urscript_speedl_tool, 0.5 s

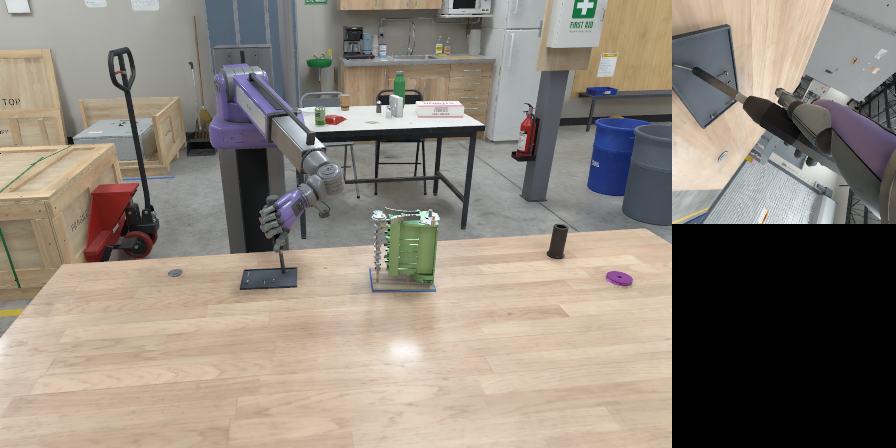R -208 513 1105, -93 34 11, -6 13 -99, 0, tips 65 96 79, 21 45 89, 5 36 83, -11 33 78, -28 41 74. Base. Camera 659, -1 42 91, 100 1 0

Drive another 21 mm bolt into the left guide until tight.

speedl(in_tool([0.009, -0.017, -0.018, 0.00, 0.00, 0.00]), a=5)
rq_move(255)
set_thumb([0.000, 0.000, 0.000])
set_index([0.000, 0.000, 0.000])
set_middle([0.000, 0.000, 0.000])
set_ring([0.000, 0.000, 0.000])
set_little([0.000, 0.000, 0.000])
set_base([0.000, 0.000, 0.000])
